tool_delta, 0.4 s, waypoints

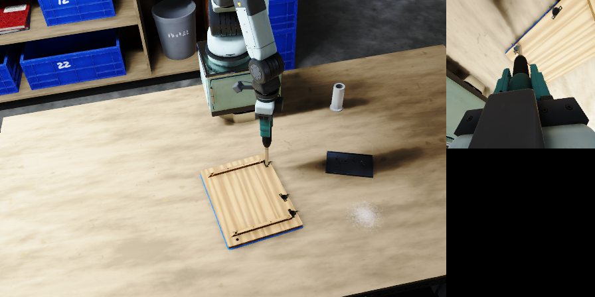R 68 987 1051, 0 100 0, -25 0 -97, 36. Camera 1173, -5 71 70, 100 6 0

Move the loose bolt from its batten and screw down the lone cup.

R500500501500500500464
